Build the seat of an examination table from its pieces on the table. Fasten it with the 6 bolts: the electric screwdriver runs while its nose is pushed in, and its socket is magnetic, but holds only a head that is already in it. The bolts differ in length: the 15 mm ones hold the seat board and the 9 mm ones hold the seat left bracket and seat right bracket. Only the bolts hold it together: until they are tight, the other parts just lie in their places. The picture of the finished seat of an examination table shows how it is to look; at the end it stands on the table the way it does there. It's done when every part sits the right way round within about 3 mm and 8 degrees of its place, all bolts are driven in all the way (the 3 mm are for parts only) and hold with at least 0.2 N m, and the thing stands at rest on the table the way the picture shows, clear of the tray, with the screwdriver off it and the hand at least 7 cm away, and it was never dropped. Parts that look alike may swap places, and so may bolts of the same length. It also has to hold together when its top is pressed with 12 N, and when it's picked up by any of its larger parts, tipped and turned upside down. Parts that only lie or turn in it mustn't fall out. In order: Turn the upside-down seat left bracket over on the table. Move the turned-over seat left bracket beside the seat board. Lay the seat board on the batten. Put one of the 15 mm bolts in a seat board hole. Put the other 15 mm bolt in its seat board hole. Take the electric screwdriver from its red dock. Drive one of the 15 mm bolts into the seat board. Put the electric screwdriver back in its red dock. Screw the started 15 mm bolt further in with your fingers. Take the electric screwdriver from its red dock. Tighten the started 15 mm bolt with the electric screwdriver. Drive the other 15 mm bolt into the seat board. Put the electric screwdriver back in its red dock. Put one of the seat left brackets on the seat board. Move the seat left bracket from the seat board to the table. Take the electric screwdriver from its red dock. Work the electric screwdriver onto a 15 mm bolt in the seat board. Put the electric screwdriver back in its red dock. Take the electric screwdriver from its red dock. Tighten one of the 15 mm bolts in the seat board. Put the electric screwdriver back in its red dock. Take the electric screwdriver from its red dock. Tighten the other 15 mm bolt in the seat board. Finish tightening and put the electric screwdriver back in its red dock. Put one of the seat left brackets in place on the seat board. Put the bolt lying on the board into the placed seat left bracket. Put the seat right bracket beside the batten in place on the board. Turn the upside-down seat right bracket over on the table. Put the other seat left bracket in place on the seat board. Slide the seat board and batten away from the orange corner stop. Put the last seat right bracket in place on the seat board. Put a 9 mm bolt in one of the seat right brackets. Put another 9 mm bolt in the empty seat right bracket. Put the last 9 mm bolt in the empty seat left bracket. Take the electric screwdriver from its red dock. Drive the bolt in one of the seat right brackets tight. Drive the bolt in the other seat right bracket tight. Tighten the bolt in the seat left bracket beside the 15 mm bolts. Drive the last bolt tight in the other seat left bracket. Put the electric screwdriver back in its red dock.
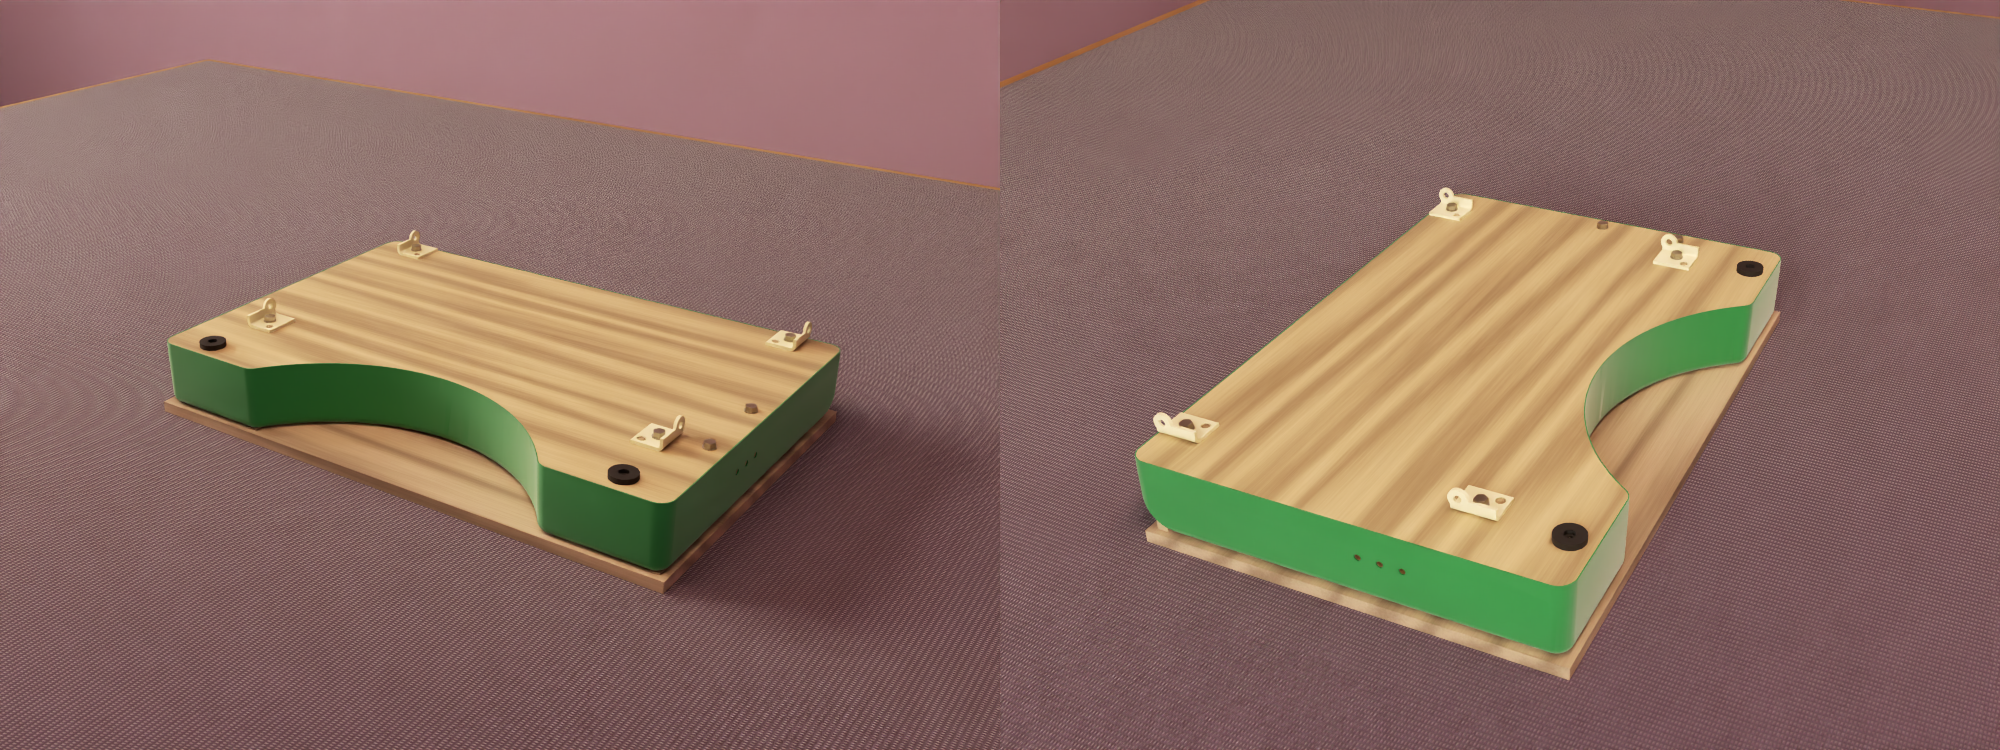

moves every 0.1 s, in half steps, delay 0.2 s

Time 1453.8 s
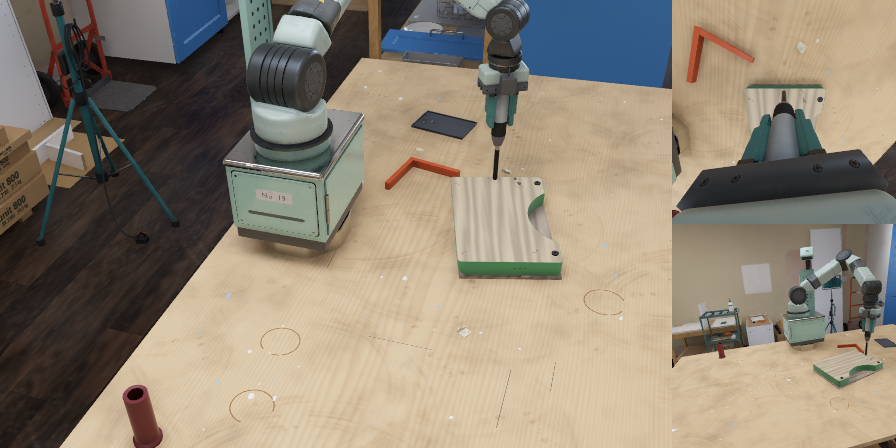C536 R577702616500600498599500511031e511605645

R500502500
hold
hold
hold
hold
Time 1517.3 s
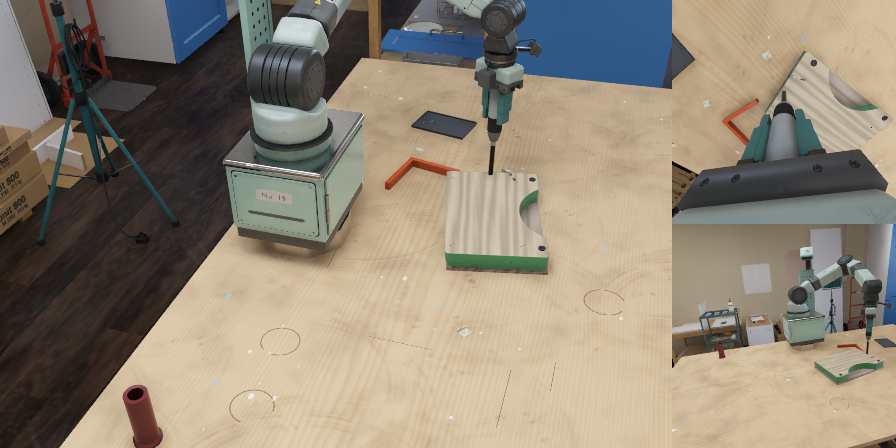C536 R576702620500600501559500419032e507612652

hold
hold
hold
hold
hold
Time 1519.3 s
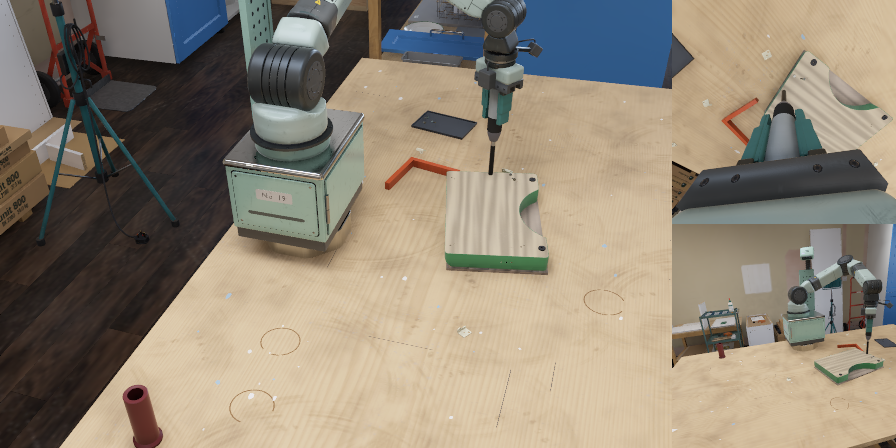C536 R575702620500600500559500420032e507612652

hold
hold
hold
hold
hold
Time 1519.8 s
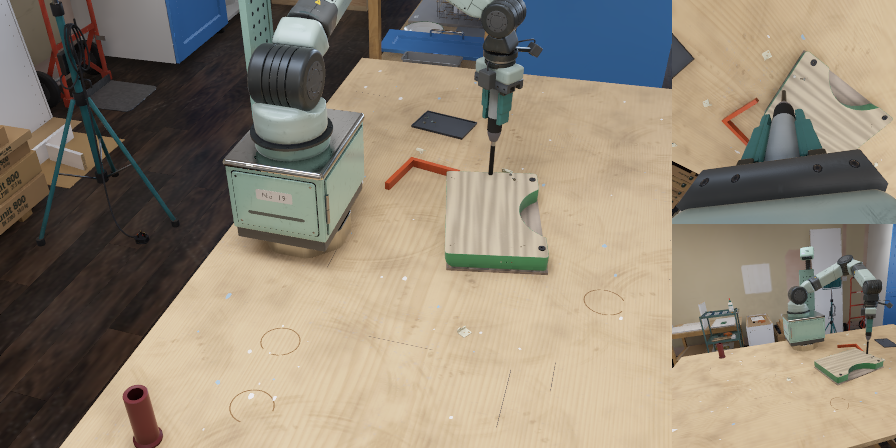C536 R576702620500600500559500420032e507612652

R500502500
hold
R500500500
hold
hold
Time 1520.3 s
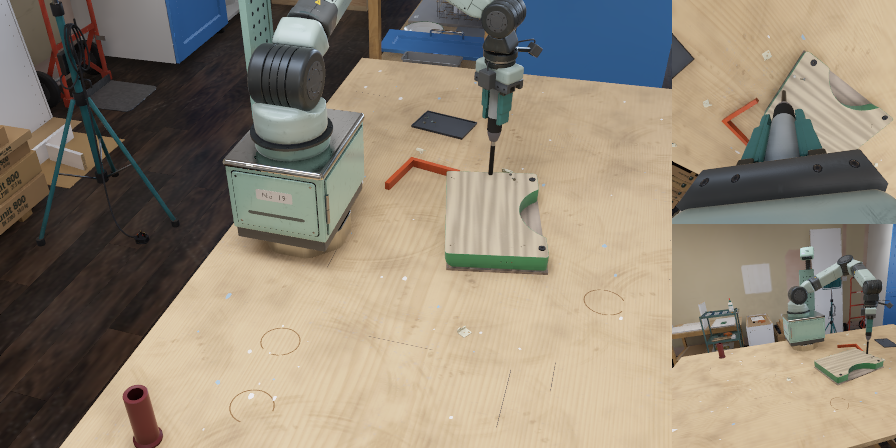C536 R575702621500600500560500420032e507613652

hold
hold
hold
hold
hold
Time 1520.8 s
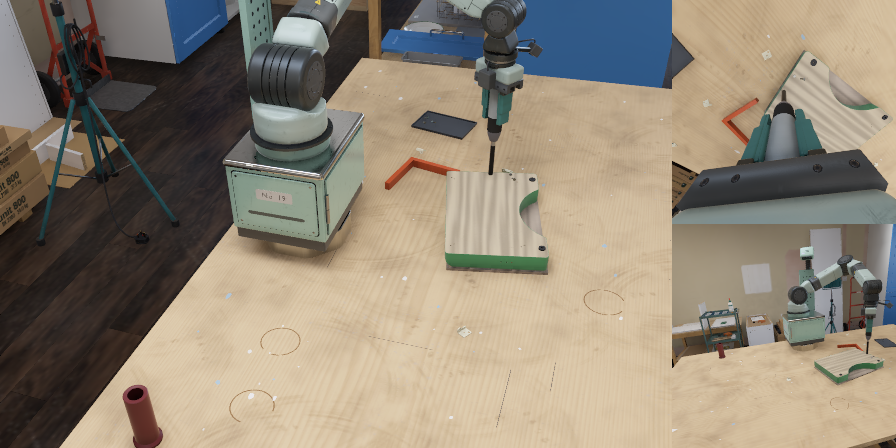C536 R575702620500600500559500420032e507612652

hold
hold
hold
hold
hold
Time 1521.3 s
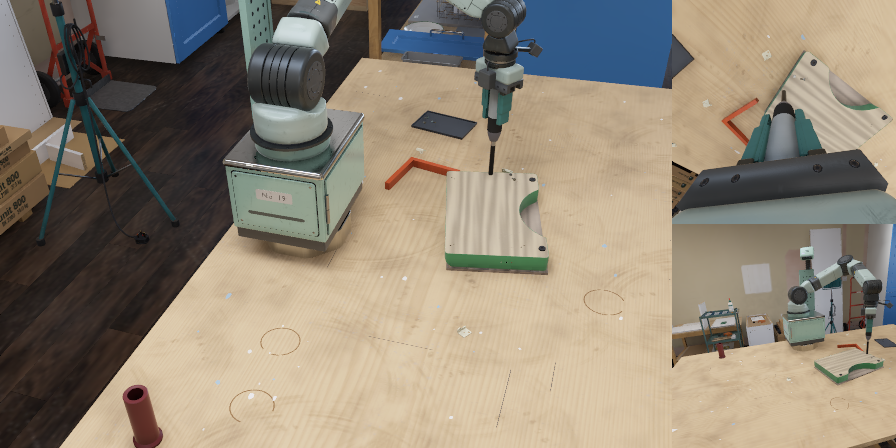C536 R576702620500600500559500420031e507612652

hold
hold
hold
hold
hold
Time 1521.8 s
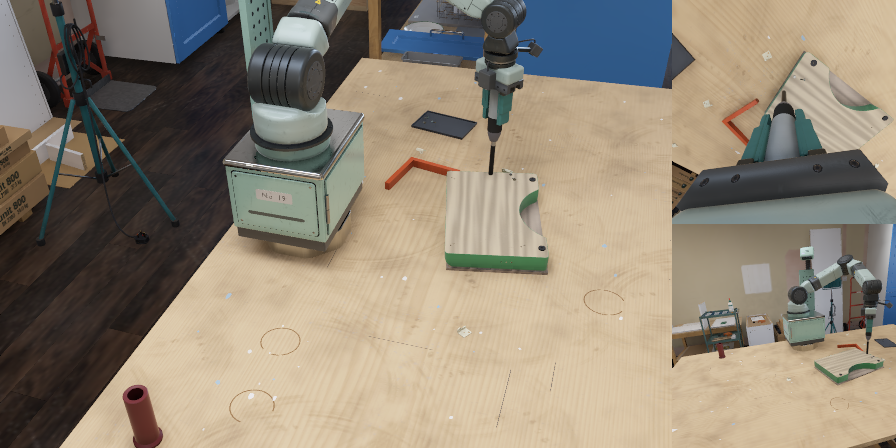C536 R576702621501600500559500420031e507612652

hold
R500502500
hold
R500500500
hold
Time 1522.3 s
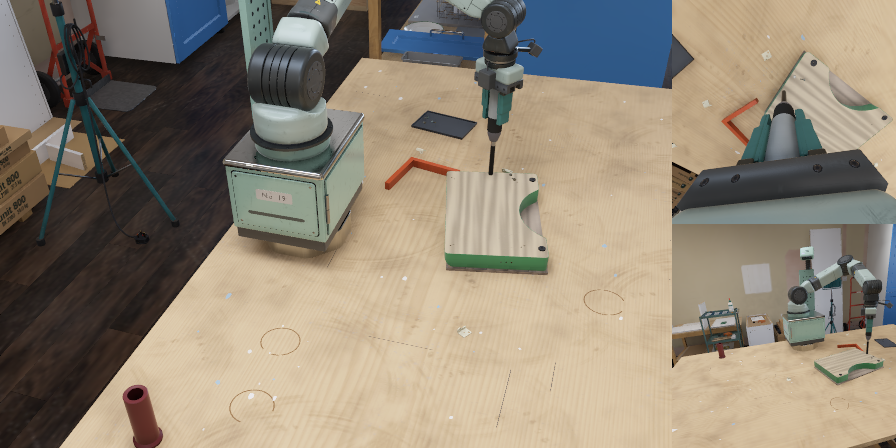C536 R576702620500600500559500420031e507613652

hold
hold
hold
hold
hold
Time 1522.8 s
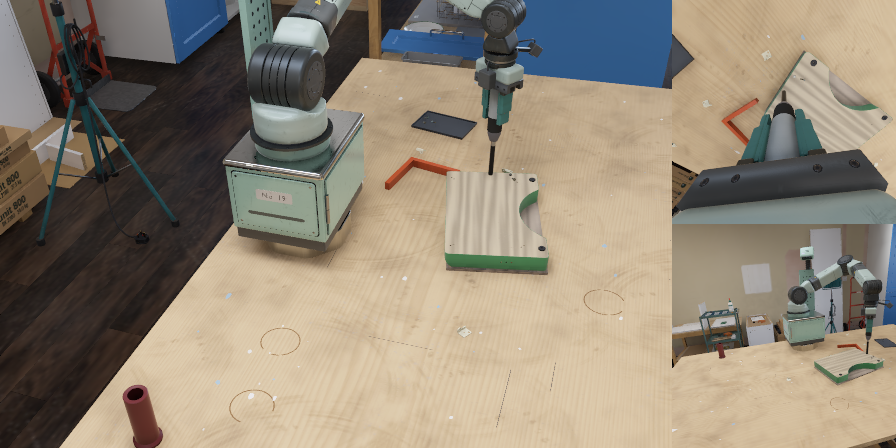C536 R576702621500600500560500420032e507613652

hold
hold
hold
hold
hold
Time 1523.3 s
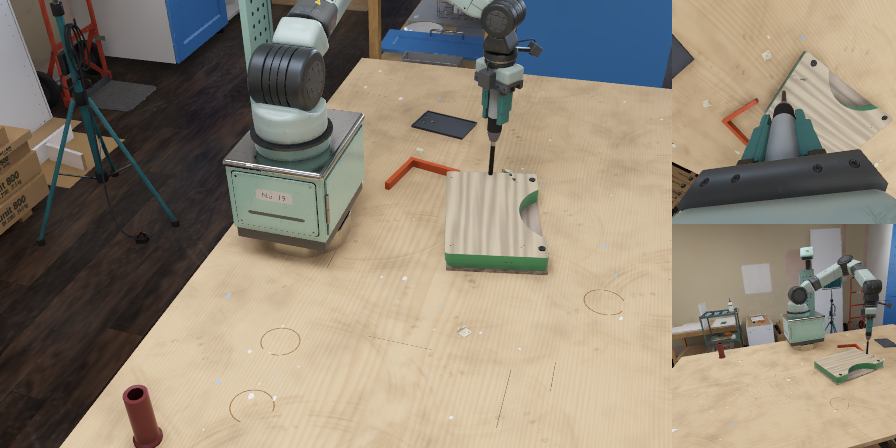C536 R576702620500600500559500420032e507612652

hold
hold
hold
hold
hold
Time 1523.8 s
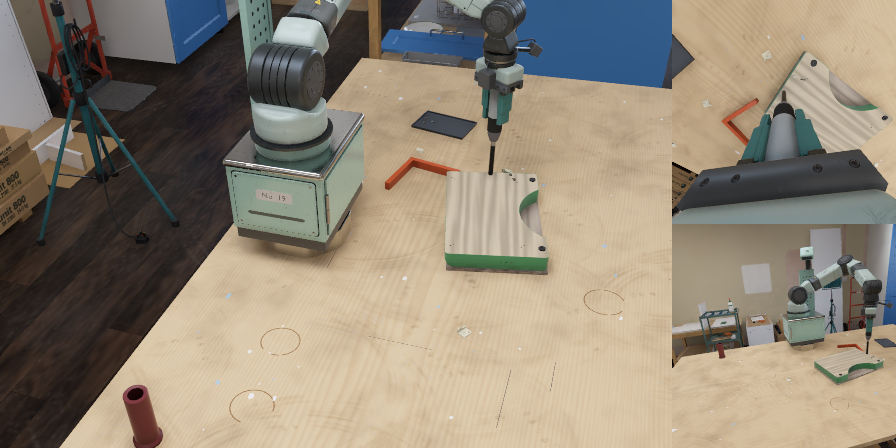C536 R576702620500600500559500420032e507612652

hold
hold
hold
hold
hold
